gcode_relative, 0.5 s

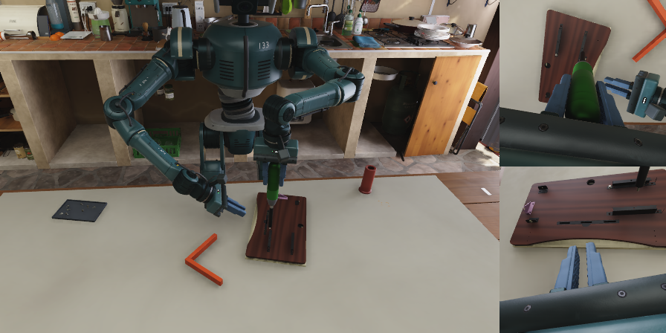R 447 -37 820, 0 81 -59, 100 -1 0, 12. L 541 42 1004, -1 0 -100, -21 -98 0, 33. Base. Camera 1277 -111 1543, -83 10 -55, 10 99 2

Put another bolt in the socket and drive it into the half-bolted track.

T1 G91 G1 X22.4 Y91.8 Z0.5 A-11.2 B-0.1 C-0.1 S11.6
T2 G91 G1 X41.4 Y55.4 Z-21.4 A0.0 B0.0 C0.0 S0.1
